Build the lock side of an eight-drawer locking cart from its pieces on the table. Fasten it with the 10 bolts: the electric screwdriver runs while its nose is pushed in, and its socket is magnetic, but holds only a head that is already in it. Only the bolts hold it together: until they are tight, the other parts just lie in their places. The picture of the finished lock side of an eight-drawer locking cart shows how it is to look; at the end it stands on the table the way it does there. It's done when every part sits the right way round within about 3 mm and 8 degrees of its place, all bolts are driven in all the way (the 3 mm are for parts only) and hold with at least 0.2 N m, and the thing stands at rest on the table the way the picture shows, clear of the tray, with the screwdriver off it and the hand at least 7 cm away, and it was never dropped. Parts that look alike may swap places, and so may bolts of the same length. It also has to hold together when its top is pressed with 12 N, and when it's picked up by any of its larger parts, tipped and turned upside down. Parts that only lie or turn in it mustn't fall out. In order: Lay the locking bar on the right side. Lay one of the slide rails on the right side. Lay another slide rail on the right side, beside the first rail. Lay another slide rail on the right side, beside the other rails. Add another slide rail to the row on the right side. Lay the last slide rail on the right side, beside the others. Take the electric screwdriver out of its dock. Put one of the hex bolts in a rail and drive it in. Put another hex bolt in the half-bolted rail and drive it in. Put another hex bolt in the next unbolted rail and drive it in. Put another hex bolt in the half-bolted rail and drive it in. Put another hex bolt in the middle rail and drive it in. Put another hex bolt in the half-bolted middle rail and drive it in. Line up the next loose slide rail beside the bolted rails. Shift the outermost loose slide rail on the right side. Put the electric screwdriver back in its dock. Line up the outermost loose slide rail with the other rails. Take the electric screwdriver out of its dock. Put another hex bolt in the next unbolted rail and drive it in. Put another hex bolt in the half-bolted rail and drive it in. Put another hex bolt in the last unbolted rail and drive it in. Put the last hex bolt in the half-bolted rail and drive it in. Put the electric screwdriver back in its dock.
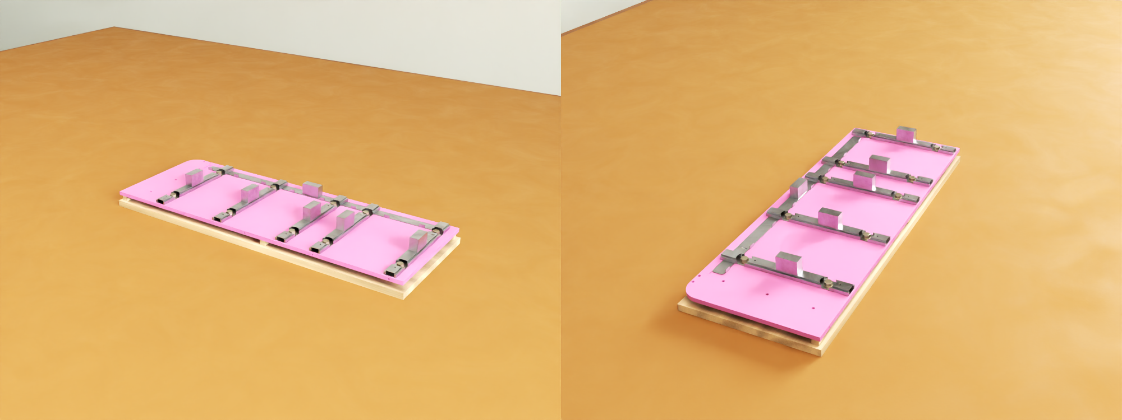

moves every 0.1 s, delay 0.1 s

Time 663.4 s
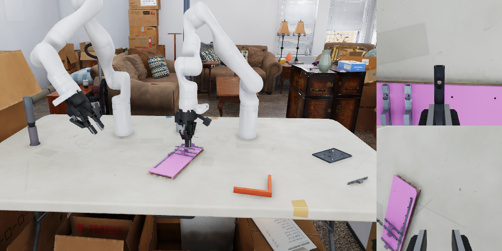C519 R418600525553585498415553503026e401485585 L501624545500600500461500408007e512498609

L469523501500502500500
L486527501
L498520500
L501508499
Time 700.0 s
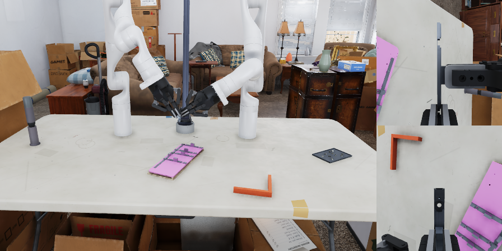C519 R493586531552585499415552504007e427479597 L499589542415552490447415502003e569479589

hold
hold
hold
hold
L500500500
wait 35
L500500500500500500514
L500500500500500500513
hold
hold
hold
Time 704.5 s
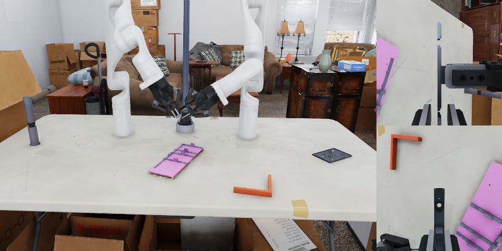C519 R493586531552585499415552504007e427479597 L499589542415552490447415502019e569479589

hold
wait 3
L507495501
L517489502500500500490
L531488503501499498500
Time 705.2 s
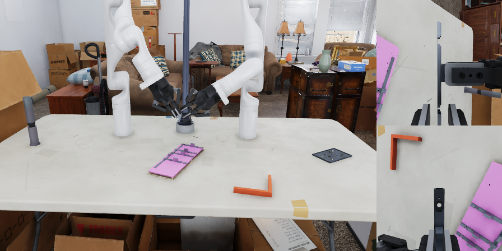C519 R493586531552585499415552503007e427479597 L502587542415552490447415502019e571478592

L542493506504500496500
R497500500499499500500 L549500507506500494500
R493500500499498501500 L552506508507500493500
R491506499497494504500 L551510509508500493500
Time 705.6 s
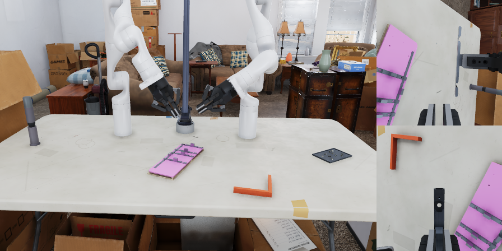C519 R492586531552585498415552502007e427479597 L518586545419558492442418497008e576476597

R492514498494489506500 L551511509508500494500
R494521498493486508500 L551513510507501494500e506503491
R495523498493485508500 L553514509507500493500
R496524498493484509500 L552513510507500493500
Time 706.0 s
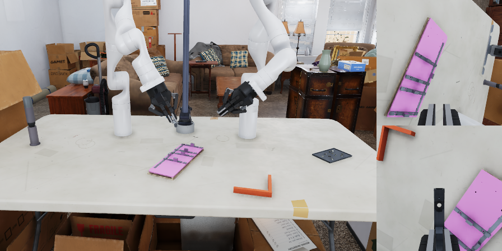C519 R489594531543590499411542481007e429480594 L543591549425566498434425488008e581476595

R496524499493484508500 L551513510507500493500
R497523499493484508500 L551512509507500492500
R495524498494484509500 L553512507507499492500
R496523499495484509500 L553512506506499493500
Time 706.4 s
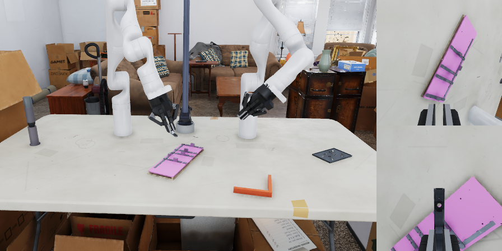C519 R487604530532595500415529457007e433483589 L565596553432574503427434480008e585478591

R496522499495484508500 L552512507507499493500
R496523499495484508500 L552512507507499492500
R497524500496483508500 L552513506506499492500e510510480
R497524499497483509500 L552513506506499493500
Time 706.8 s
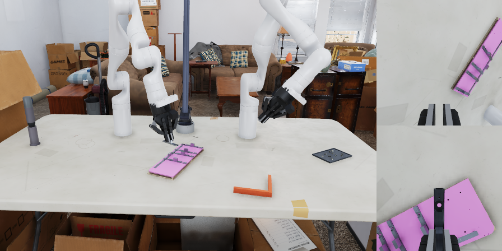C519 R485614530521598500425516435007e438487584 L586601556440580508422444474008e590481585

R497523499497483508500 L551512508506499493500
R497524499498483508500 L551512509506499492500
R497523499498483508500 L552511509505499492500
R498522500498483508500 L552510509505498492500
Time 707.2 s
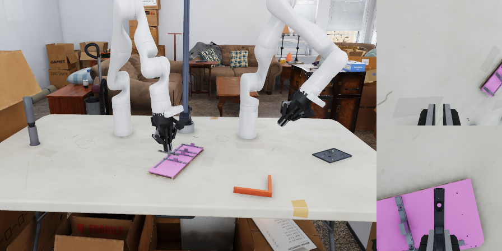C519 R484623529511599501440507420007e443491580 L605605559447584513418453469008e595484579

R498521500499484508500 L551510509505498492500
R498522500499488506500e519513493 L550512509505499492500e515515482
R499521499499493504500 L551512508505498492500
R500515500 L552512508505498492500
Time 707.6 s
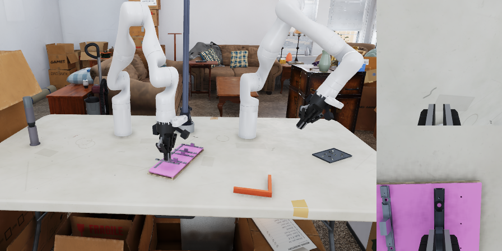C519 R484632529501600500458501409007e450496576 L627609563456588518414465464008e602490573

R500506500 L553512508505498492500
R500500500 L552512509505498492500
L551510508504498491500
L550510508504498491500e517517488
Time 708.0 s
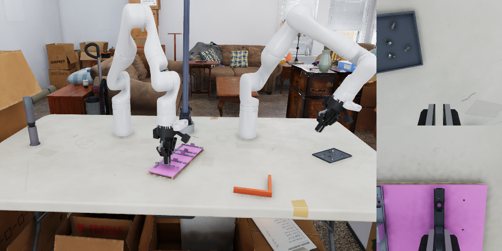C519 R484635529500600500459500409007e452498575 L649614567465591523412477458008e612497567

L549512509504498492500
L547517509503498492500
L545523507503498491500
L534532504503498492500
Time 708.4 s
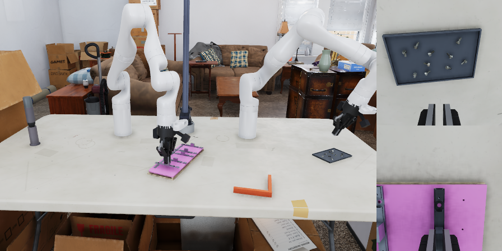C519 R484635529500600500458500409007e452498575 L672621571477593527411491454008e623507562

L521540503503498492500e508526481
L509539501
L503532500501500497500
L502518500
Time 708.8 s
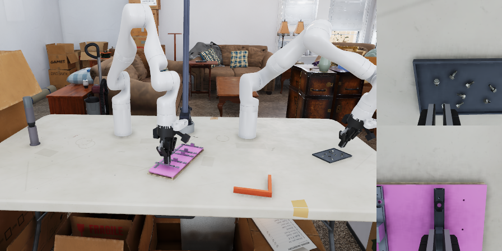C519 R484635529500600500459500409007e452498575 L678635572482594530412499452008e626516556

L499508499
hold
hold
hold
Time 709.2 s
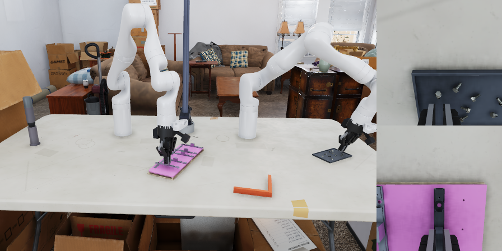C519 R484635529500600500458500409007e452498575 L678638572483594530412500452008e627518555

hold
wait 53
R500502500
R501504500
R500506500501499501500
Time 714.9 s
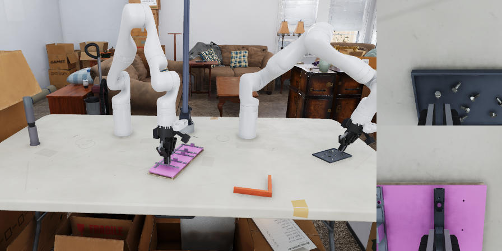C519 R484635529500600500458500409007e452498575 L678638572483594530412500452008e627518555

R500506500
R500506500
R500504501
hold
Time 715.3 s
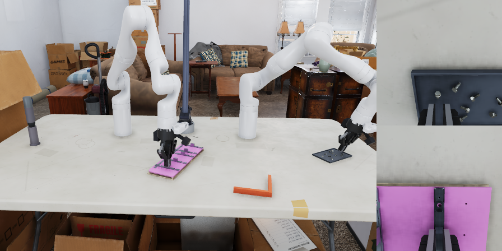C519 R484637529500600501459500409007e453500573 L678638572483594530412500452008e627518555

hold
R500501500
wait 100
R500501500500500500515
R500501500500500500512
hold
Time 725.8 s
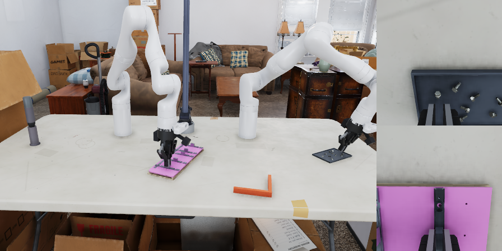C519 R484637529499600501459500409007e454500574 L678638572483594530412500452008e627518555

hold
hold
hold
hold
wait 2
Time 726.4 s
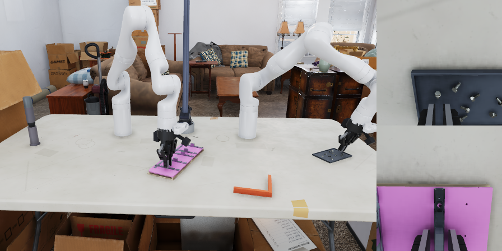C519 R484638529499600501459500409019e454500573 L678638572483594530412500452008e627518555

R499492501
R499480502500501500540
R491470507500503500540
R478469517500506501540
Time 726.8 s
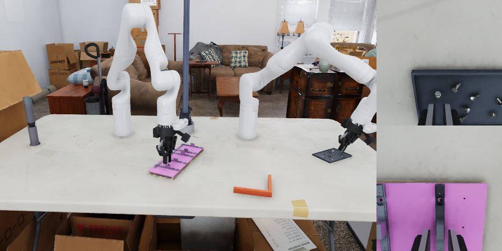C519 R482631531499600501458500409019e451496577 L678638572483594530412500452008e627518555

R467474525500509501540
R464480530500510500525
R462485532500510500500
R461487533500510500500
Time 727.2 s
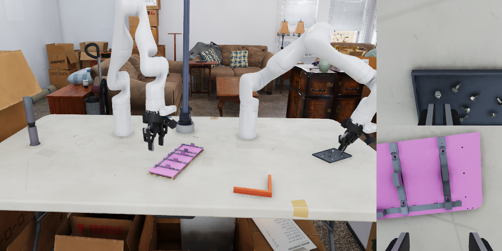C519 R468621542499600500446500416061e441485590 L678638572483594530412500452008e627518555

R461487534501510500500
R461487533501510500500
R461486531500510500500
R460486531500509500500
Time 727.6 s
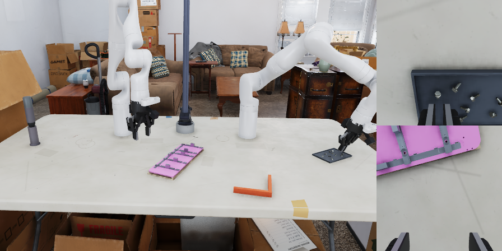C519 R453617554500600500435500424061e433478600 L678638572483594530412500452008e627518555

R459487531501509500500
R460488531501510501500
R460488533500510501500
R461488535500510501500
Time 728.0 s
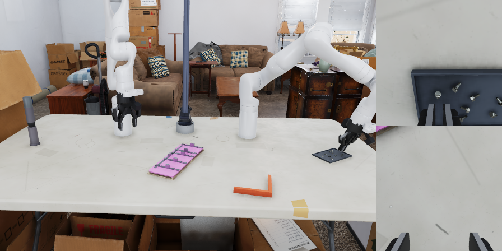C519 R434610569500600500424500435061e421472620 L678638572483594530412500452008e627518555

R461488534501510500500
R462487532501510500500
R462487532500509500500
R461487533500509501500
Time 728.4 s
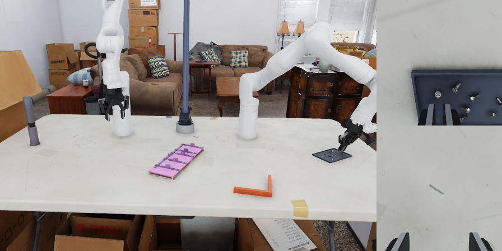C519 R418605583501600500416500446061e414470640 L678638572483594530412500452008e627518555

R460487533501510501500
R461487532501510501500
R459487529501510501500
R457487527501510501500e501506529
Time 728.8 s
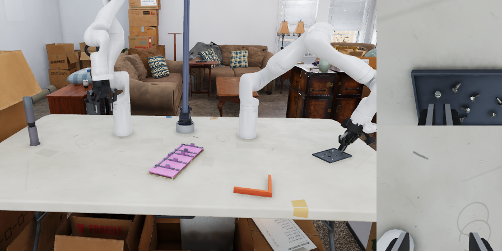C519 R401600597501600500409501459061e412473659 L678638572483594530412500452008e627518555

R453487519501510501500
R450487511501510501500
R447487502501510501500
R447489494501509501500
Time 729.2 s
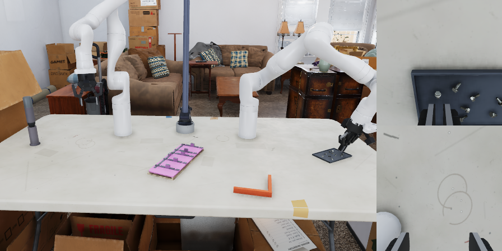C519 R384595602501600500404501471061e413473663 L678638572483594530412500452008e627518555

R446490488501509502500
R447490484501510501500
R448490483501510501500
R448490484500510501500
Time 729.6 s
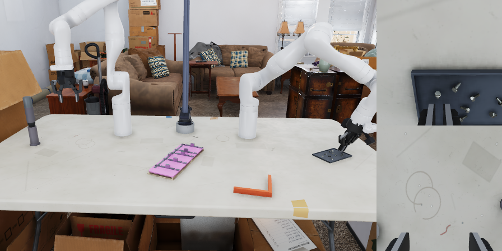C519 R362590597501600500401501485061e414470643 L678638572483594530412500452008e626518555

R449487485500510501500
R451483486500510500500
R455477492500510500500
R459472502499510500500
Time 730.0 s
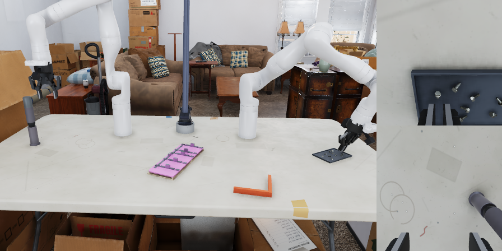C519 R341584591501600501400501499061e410472616 L678638572483594530412500452008e626518555

R459477510499510500500
R456489515500509500500
R460499516500507500500
R467503515500504500500
